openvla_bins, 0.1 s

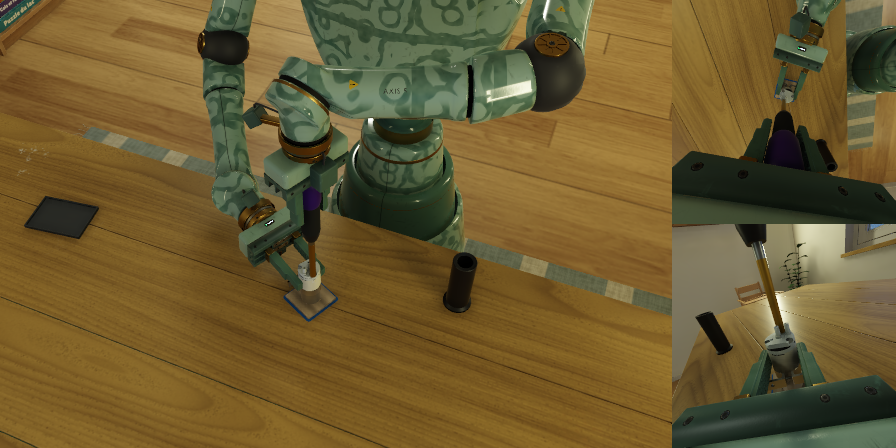R -47 84 1142, 62 67 -40, -78 49 -40, 35. L -39 -22 992, 0 65 76, 74 -52 44, 35. Base. Camera 989, -1 -65 -76

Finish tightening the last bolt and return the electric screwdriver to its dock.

128 128 128 128 128 128 76 128 130 130 128 128 128 57 128 128 128
